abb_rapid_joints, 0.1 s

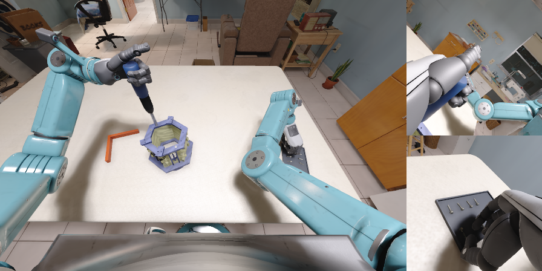R joints 54 -19 41 73 -75 -115 125, 462 -361 11, 4 -15 -99, -96 -29 0, 4, tips 18 33 106, 18 61 108, 7 43 74. L joints 52 33 -17 91 129 -89 33, 436 140 341, -77 -64 -3, -64 77 5, 0, tips 67 -94 79, 22 -42 78, 5 -38 74. Torso joints 243. Base. Head 0 55. Camera 165 0 526, 57 0 -82, 0 -100 0
T_ROB_R: MoveAbsJ [53.6,-18.7,41.1,72.8,-75.0,-115.3,125.0], vmax, fine, tool0;
T_ROB_R: g_MoveTo 4.2;
T_ROB_R: Set_thumb [17.5,33.0,106.2];
T_ROB_R: Set_index [18.3,61.0,108.2];
T_ROB_R: Set_middle [6.6,43.4,73.7];
T_ROB_L: MoveAbsJ [52.4,33.2,-16.9,90.6,128.8,-88.6,33.1], vmax, fine, tool0;
T_ROB_L: g_MoveTo 0.0;
T_ROB_L: Set_thumb [66.8,-93.9,79.2];
T_ROB_L: Set_index [21.6,-42.0,77.7];
T_ROB_L: Set_middle [5.1,-37.7,74.1];
Set_torso [243.1];
Set_base [0.0,0.0,0.0];
Set_head [0.1,55.1];

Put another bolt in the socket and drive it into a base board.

T_ROB_R: MoveAbsJ [53.8,-18.7,41.1,72.5,-75.0,-115.3,125.1], vmax, fine, tool0;
T_ROB_R: g_MoveTo 4.3;
T_ROB_R: Set_thumb [18.2,33.1,106.3];
T_ROB_R: Set_index [18.3,61.0,108.1];
T_ROB_R: Set_middle [6.6,43.6,73.5];
T_ROB_L: MoveAbsJ [51.3,32.9,-17.0,89.5,129.1,-88.8,32.9], vmax, fine, tool0;
T_ROB_L: Set_thumb [65.8,-94.9,80.2];
T_ROB_L: Set_index [21.8,-42.4,71.0];
T_ROB_L: Set_middle [5.1,-38.7,67.1];
